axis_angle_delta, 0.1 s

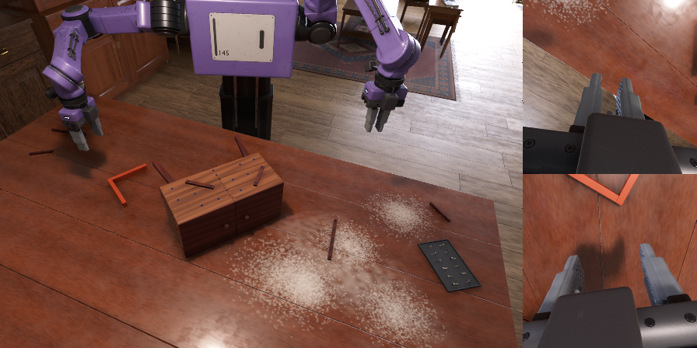R 383 -449 161, 0 0 -100, 98 -19 0, 66. L 420 378 273, 0 0 -100, 12 -99 0, 20. Base. Camera 1167 74 785, -73 0 -69, -2 100 3

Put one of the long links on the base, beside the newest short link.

right position: -3.6 -6.2 -1.4; rotation: -0.12 0.70 0.70 0.7
left position: 0.0 0.0 0.0
